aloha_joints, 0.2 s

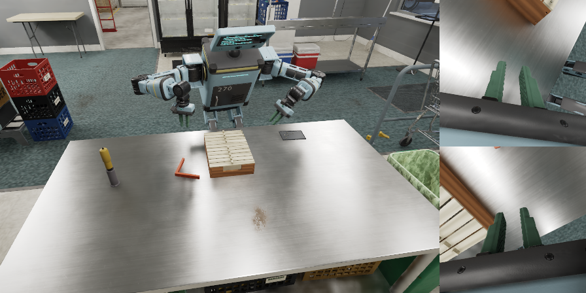R joints 114 76 -74 123 -86 99 -104, 409 -370 939, 1 -1 -100, -49 -87 1, 22. L joints 100 59 -74 119 -77 63 -19, 441 149 893, -2 -61 -79, -95 -23 20, 21. Torso joints 368. Base. Camera 1619 -505 1681, -77 21 -60, 27 96 0
[1.746, 1.029, -1.289, 2.079, -1.347, 1.103, -0.325, 0.19, 1.993, 1.328, -1.300, 2.142, -1.500, 1.734, -1.816, 0.20, 0.368, 0.000, 0.000, 0.000]

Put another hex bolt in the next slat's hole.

[1.834, 1.074, -1.334, 2.135, -1.457, 1.311, -0.131, 0.21, 1.993, 1.327, -1.300, 2.142, -1.500, 1.735, -1.816, 0.20, 0.368, 0.000, 0.000, 0.000]
